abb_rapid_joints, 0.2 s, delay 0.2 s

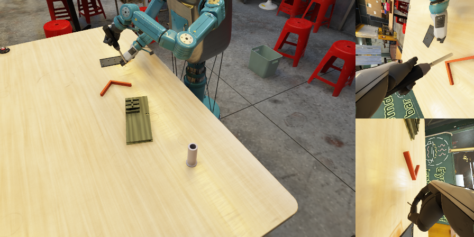R joints 42 18 -67 111 -16 -89 22, 498 -77 44, 39 -50 -77, 84 54 8, 0, tips 18 39 106, 20 52 108, 7 45 63. L joints 85 33 -61 99 62 -70 -36, 612 103 263, 60 20 -77, -14 98 15, 0, tips 65 -96 79, 21 -37 81, 5 -34 71. Torso joints 256. Base. Camera 839 1181 833, -36 -61 -71, -87 50 1
T_ROB_R: MoveAbsJ [41.7,17.8,-67.4,110.5,-16.3,-89.2,22.0], vmax, fine, tool0;
T_ROB_R: g_MoveTo 0.0;
T_ROB_R: Set_thumb [18.0,39.2,105.9];
T_ROB_R: Set_index [19.5,51.5,107.7];
T_ROB_R: Set_middle [6.6,45.0,63.0];
T_ROB_L: MoveAbsJ [85.1,32.7,-61.4,99.4,62.1,-70.4,-36.2], vmax, fine, tool0;
T_ROB_L: g_MoveTo 0.0;
T_ROB_L: Set_thumb [64.8,-96.1,79.1];
T_ROB_L: Set_index [21.1,-37.2,80.6];
T_ROB_L: Set_middle [5.2,-34.3,70.9];
Set_torso [255.5];
Set_base [0.0,0.0,0.0];

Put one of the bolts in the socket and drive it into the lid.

T_ROB_R: MoveAbsJ [43.7,14.6,-75.5,109.0,-19.3,-89.3,15.9], vmax, fine, tool0;
T_ROB_R: Set_thumb [17.7,41.9,104.7];
T_ROB_R: Set_index [20.1,48.3,105.4];
T_ROB_R: Set_middle [6.5,45.0,62.9];
T_ROB_L: MoveAbsJ [81.9,32.7,-60.2,96.5,71.4,-67.4,-46.7], vmax, fine, tool0;
T_ROB_L: Set_thumb [64.7,-95.6,79.9];
T_ROB_L: Set_index [21.8,-37.0,73.3];
T_ROB_L: Set_middle [5.4,-37.0,63.3];
Set_torso [254.5];
Set_base [0.1,0.0,0.0];
